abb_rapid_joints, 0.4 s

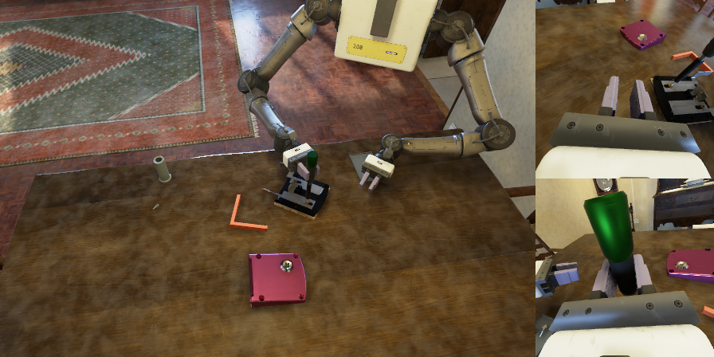R joints 34 35 -54 97 -52 4 -80, 589 -78 198, 64 77 2, 77 -64 0, 29. L joints 46 40 -85 113 -26 -60 -90, 526 104 131, 93 -25 -29, -26 -97 0, 22. Torso joints 601. Base. Camera 1345 79 1095, -59 -24 -77, -36 93 -1
T_ROB_R: MoveAbsJ [34.4,35.5,-53.8,97.0,-51.7,3.9,-80.1], vmax, fine, tool0;
T_ROB_R: g_MoveTo 29.0;
T_ROB_L: MoveAbsJ [46.0,39.7,-85.5,113.5,-25.7,-59.7,-90.4], vmax, fine, tool0;
T_ROB_L: g_MoveTo 21.6;
Set_torso [600.8];
Set_base [0.0,0.0,0.0];

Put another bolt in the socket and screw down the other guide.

T_ROB_R: MoveAbsJ [33.4,34.8,-52.6,96.5,-52.0,4.8,-80.8], vmax, fine, tool0;
T_ROB_R: g_MoveTo 17.9;
Set_base [-0.1,-0.1,0.0];
